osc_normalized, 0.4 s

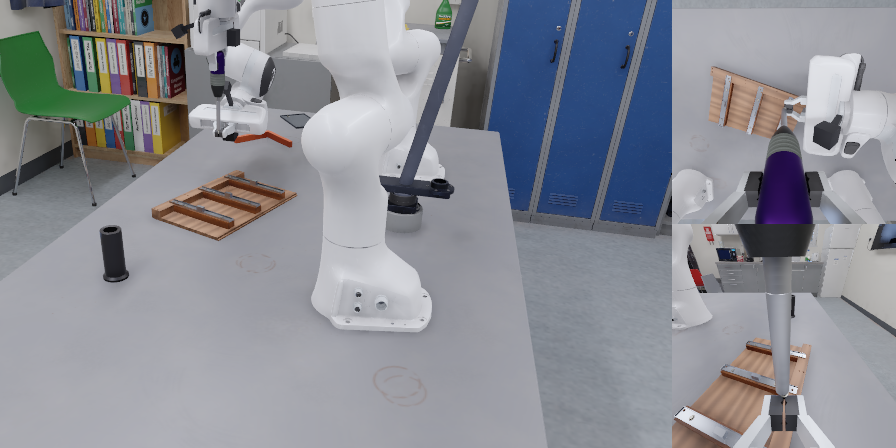R 479 -89 147, 0 97 -23, 100 0 0, 2. L 475 -77 322, 0 1 -100, 0 -100 -1, 35. Camera -71 1325 632, 15 -89 -44, -98 -19 5

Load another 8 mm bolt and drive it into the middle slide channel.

[0.007, 0.014, -0.009, 0.244, 0.004, 0.000, 0.95, 0.000, -0.006, -0.015, 0.000, 0.000, 0.000, 1.00]
